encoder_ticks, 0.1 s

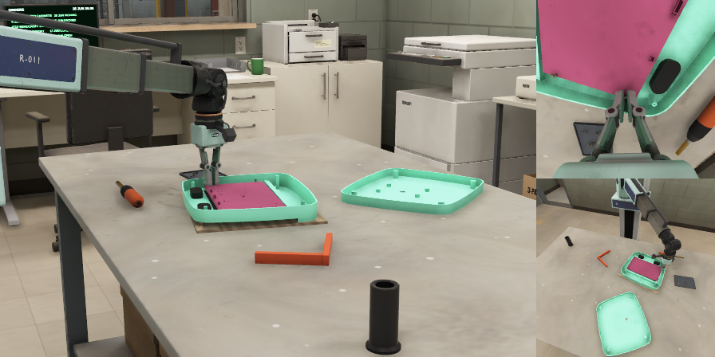R joints -37 80 159 159 -1 -80 -65, 662 454 43, 1 0 -100, -98 -20 -1, 5. Torso joints 675. Base. Camera 56 -1239 473, 40 89 -23, 91 -41 -1
1629,2958,159,159,2038,1142,1312,5,675,0,0,2048

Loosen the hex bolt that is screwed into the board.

1628,2951,161,161,2037,1143,1306,0,674,0,0,2048
